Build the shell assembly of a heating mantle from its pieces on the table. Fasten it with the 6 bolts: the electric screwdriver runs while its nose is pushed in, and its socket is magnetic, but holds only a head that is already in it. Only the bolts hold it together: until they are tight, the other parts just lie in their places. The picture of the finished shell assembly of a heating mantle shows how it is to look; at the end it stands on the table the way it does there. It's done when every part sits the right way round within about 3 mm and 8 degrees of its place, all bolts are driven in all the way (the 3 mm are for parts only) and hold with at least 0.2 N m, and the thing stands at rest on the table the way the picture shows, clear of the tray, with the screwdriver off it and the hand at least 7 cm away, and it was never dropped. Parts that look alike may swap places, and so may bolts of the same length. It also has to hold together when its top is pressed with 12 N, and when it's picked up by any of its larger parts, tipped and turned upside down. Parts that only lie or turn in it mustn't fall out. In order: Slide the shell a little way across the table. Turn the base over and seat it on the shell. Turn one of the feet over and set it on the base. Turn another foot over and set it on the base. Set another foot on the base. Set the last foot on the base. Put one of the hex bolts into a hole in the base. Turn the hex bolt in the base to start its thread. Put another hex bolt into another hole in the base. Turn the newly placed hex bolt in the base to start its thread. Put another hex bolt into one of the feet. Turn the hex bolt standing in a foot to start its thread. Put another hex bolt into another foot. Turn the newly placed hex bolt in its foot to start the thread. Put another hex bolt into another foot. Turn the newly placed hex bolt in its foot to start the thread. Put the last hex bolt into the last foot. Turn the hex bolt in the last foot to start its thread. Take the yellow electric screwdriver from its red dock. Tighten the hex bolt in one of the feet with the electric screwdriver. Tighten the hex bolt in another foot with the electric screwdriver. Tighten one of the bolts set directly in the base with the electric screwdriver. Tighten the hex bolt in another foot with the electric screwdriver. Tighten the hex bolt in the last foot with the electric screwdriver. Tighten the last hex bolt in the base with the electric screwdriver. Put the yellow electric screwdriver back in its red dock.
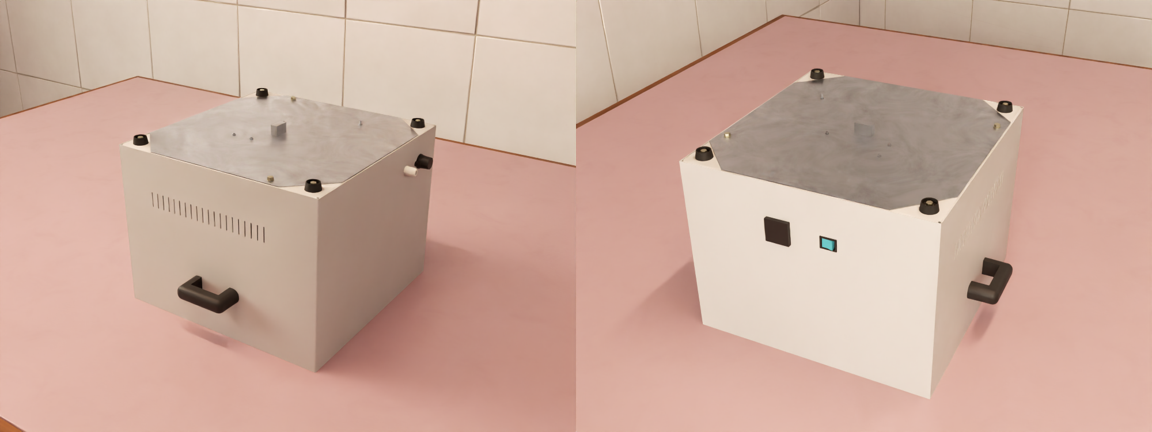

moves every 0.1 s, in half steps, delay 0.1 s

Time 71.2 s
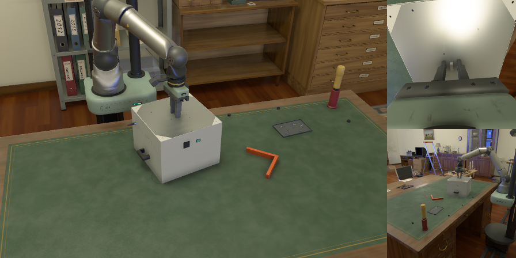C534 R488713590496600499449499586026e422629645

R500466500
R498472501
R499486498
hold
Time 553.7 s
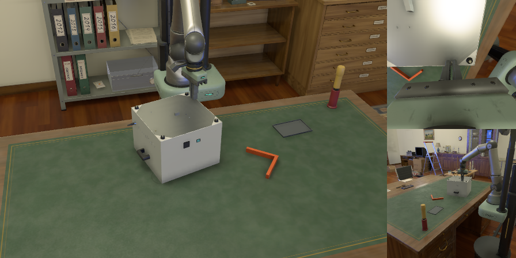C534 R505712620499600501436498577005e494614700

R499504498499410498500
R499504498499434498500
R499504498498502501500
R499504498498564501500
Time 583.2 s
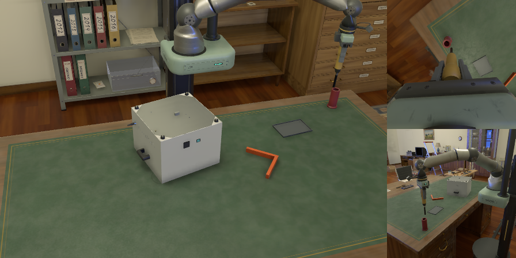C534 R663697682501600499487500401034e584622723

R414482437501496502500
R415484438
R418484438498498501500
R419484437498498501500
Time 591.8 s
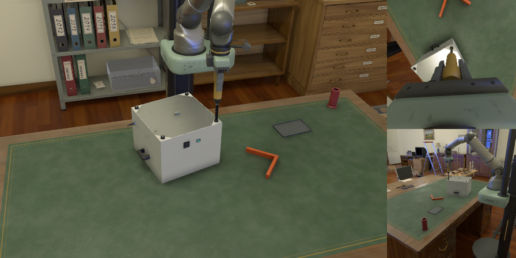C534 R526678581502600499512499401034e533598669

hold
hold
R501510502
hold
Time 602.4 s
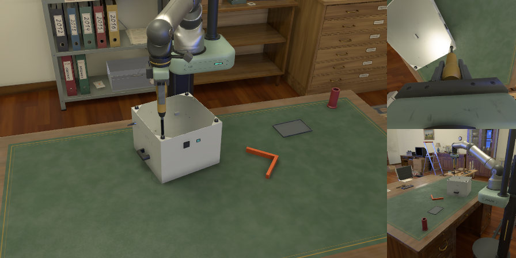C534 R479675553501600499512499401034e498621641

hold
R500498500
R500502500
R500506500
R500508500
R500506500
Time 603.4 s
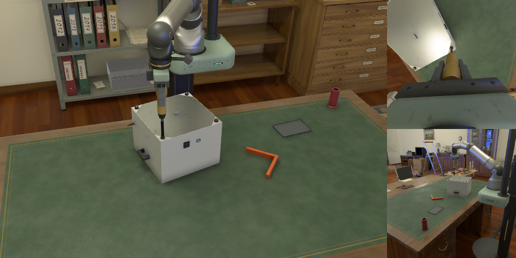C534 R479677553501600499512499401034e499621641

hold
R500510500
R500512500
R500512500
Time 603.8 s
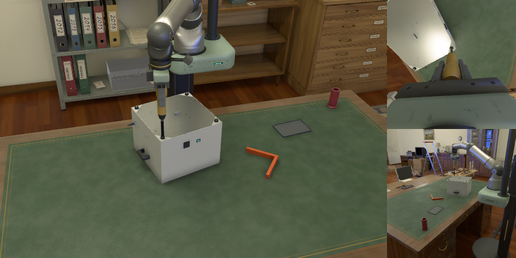C534 R479678553501600499512499401034e499621642

hold
R500512500
hold
hold
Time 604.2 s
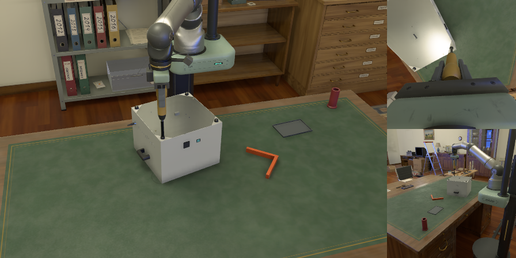C534 R479678553501600499512499401034e499621642

hold
R500512500
hold
hold
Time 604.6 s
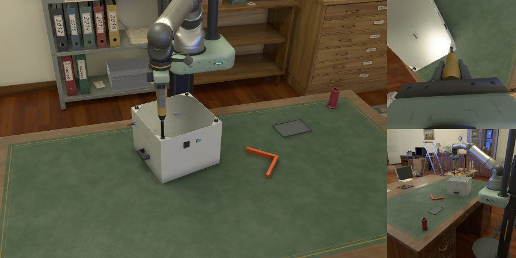C534 R479678553501600499512499401034e499620642

R500514500
hold
hold
hold
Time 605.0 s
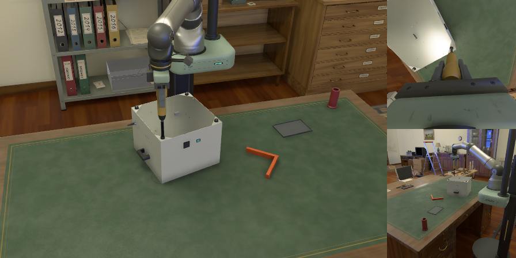C534 R479679553501600499512499401034e499620642

hold
hold
hold
R499514498
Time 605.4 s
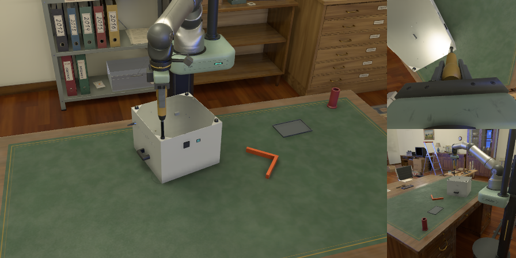C534 R479679553501600499512499401034e499620642

hold
R500514500
hold
hold
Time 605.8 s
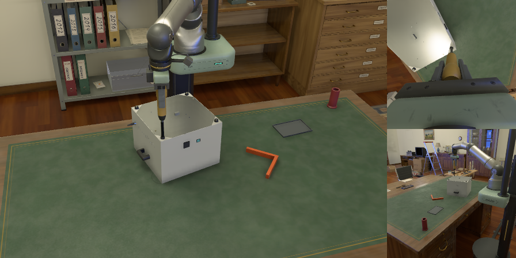C534 R479679553501600499512499401034e499621641

hold
hold
hold
hold
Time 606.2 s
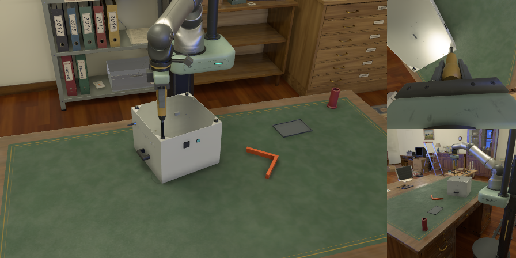C534 R479679553501600499512499401034e499621641

R500514500
hold
hold
hold
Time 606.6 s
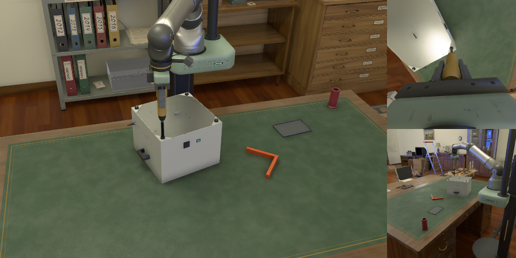C534 R479679553501600499513499401034e499620642

hold
hold
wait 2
Re476498502
hold
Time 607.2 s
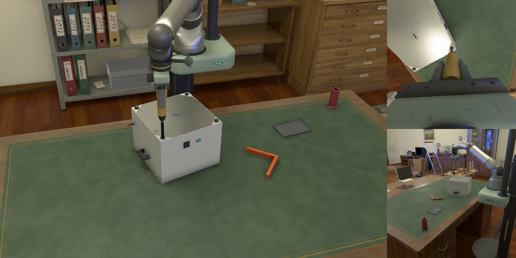C534 R479679553500600499512499401034e497620642

hold
hold
hold
hold
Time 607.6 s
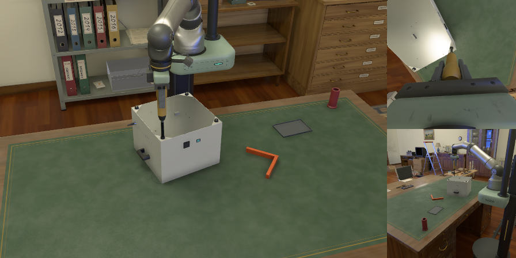C534 R479679553501600499512499401034e496620642

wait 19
R500506500
R500496500
R502486499
R500478500
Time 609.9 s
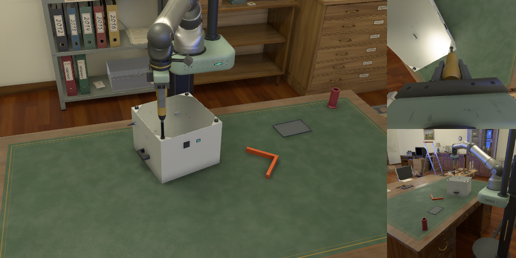C534 R479678553501600499512499401034e496620642

R492466506
R481470518
R469488531
R462502539
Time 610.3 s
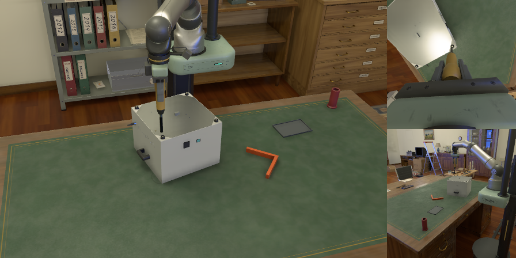C534 R477673554501600499512499401034e495618643

R467506532
R480506519
R492504509
R498500504501500502500
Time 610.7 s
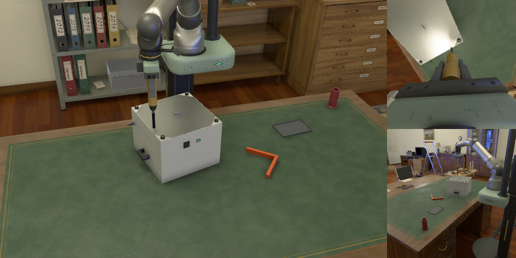C534 R470674561502600499512499401034e494610649

hold
hold
hold
hold
hold
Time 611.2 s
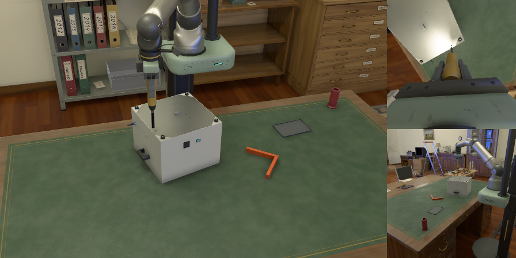C534 R470675561501600500512500401034e494610649

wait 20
R506500501
R511502501
R511506501
R506508501
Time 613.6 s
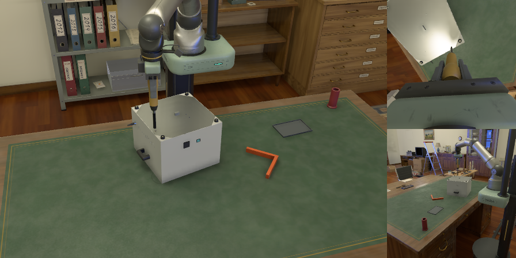C534 R471675561501600500512500401034e495610649

hold
hold
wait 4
R501502502
R501506502
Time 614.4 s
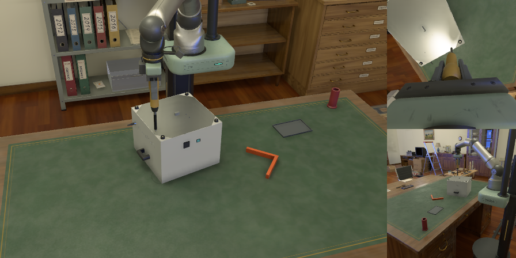C534 R472676561501600500512500401034e496610649

R500508500
R500506500
R500508500
R500510500
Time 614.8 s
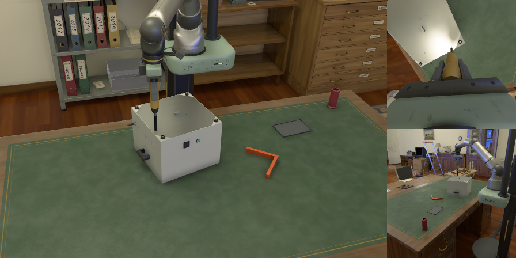C534 R472677561501600500512499401034e496610649

R500510500
R500512500
hold
R500510500
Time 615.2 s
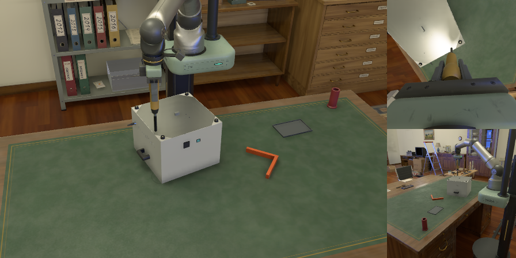C534 R472678561501600500512500401034e496610649

R500510500
R500510500
R500512500
R500512500
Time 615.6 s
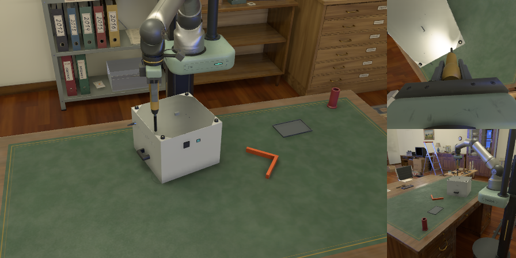C534 R472679561501600499512499401034e496610649

R500512500
hold
R500512500
hold
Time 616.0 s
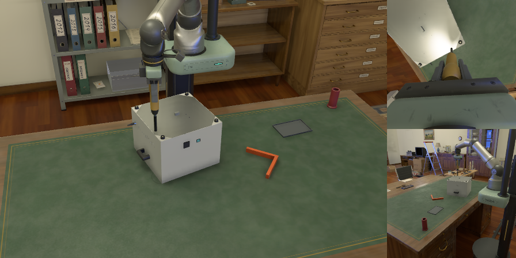C534 R472679562501600499512499401034e496610649

hold
hold
R500512500
hold
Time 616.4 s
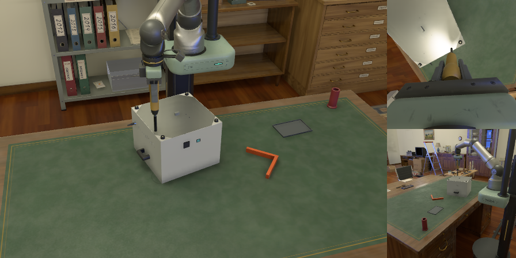C534 R472679562501600499512499401034e496610649

hold
R500512500
hold
R500514500
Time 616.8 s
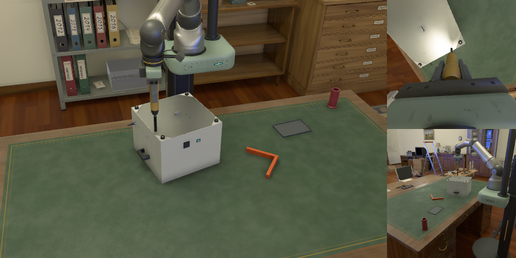C534 R472679562501600499512499401034e496610649

hold
hold
hold
hold
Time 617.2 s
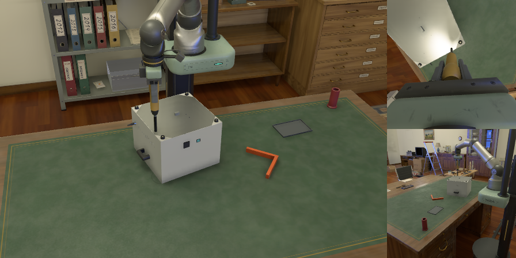C534 R472679562501600499512499401034e496610649

hold
R500514500
hold
hold
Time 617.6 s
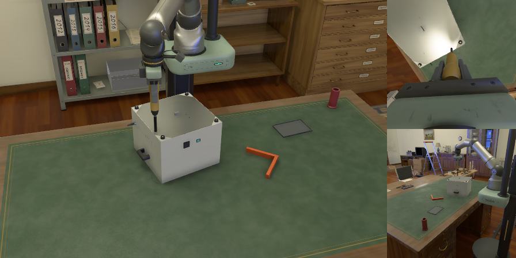C534 R472680562501600499512499401034e496610649

hold
R500514500
hold
hold
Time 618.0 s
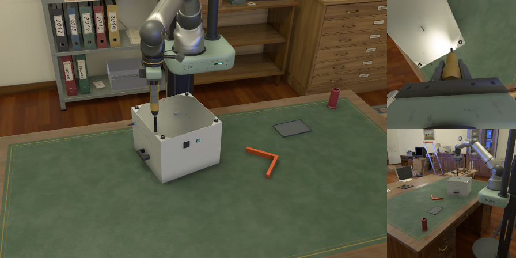C534 R472680562501600499512499401034e496610649

R500514500
hold
hold
hold
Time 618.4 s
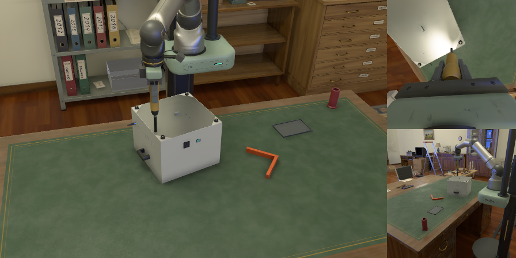C534 R472680562501600499513499401034e496610649

hold
hold
hold
hold
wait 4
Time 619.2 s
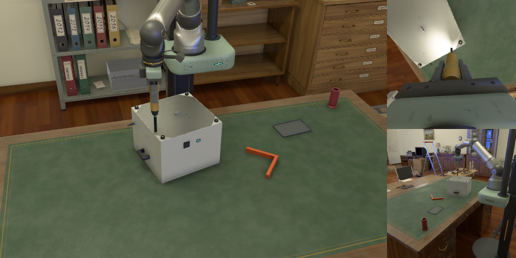C534 R472680562501600499512499401034e496610649

hold
hold
hold
hold
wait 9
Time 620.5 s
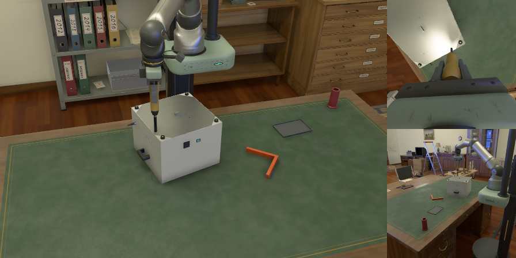C534 R472680562501600499512499401034e496610649

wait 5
R500512500
R502502499
R502490499
R502480499
R498468504
R493460516
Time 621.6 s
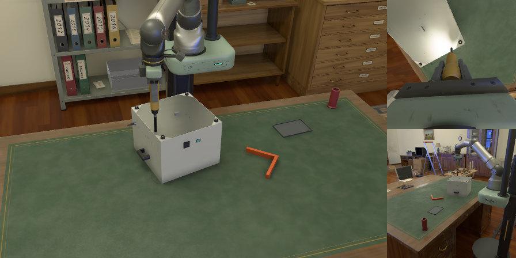C534 R472678561501600500512500401034e496610649

R482464531
R467474548
R456484566
R452492577
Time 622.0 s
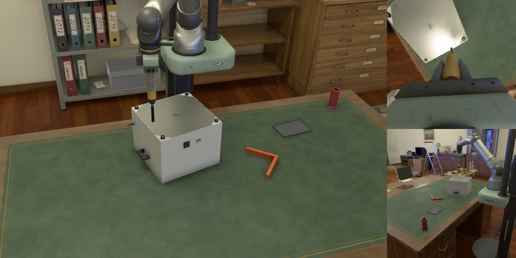C534 R468671568501600499512499401034e495603654

R453496581
R453502581
R453506578
R455510571
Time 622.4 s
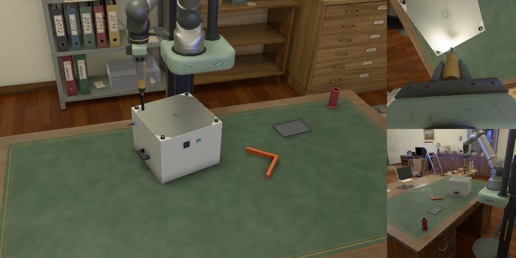C534 R458670585501600499512499401034e493592667

R463510559
R474508540
R485506523
R495504509
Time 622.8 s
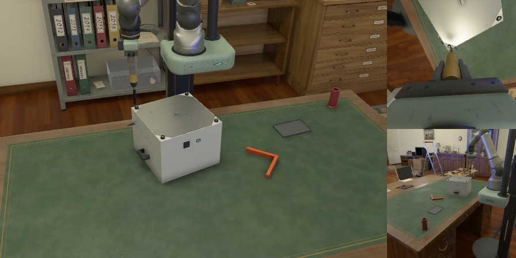C534 R449673598501600499512499401034e491587674

hold
R500498500
hold
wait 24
R507500502
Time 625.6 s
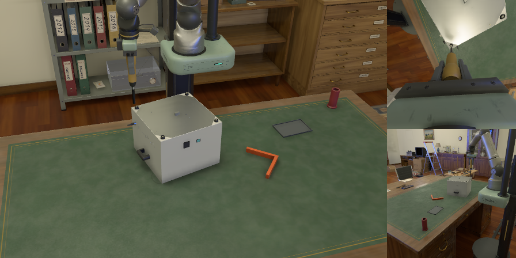C534 R449673600501600500512499401034e491586675

R513504503
R511508501
R506508501
R503504500
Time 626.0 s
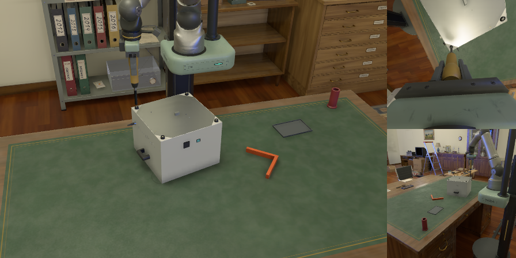C534 R451675600501600500512499401034e492586675

R501500502
hold
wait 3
R500502500
R500506500
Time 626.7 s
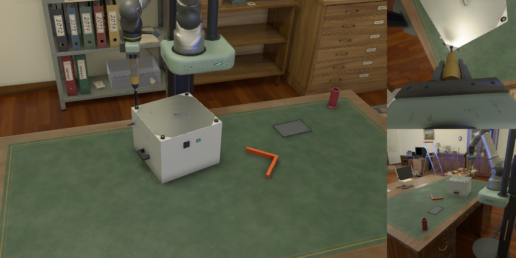C534 R451675600501600500512499401034e492586675

R500508500
R500510500
R500514500
hold
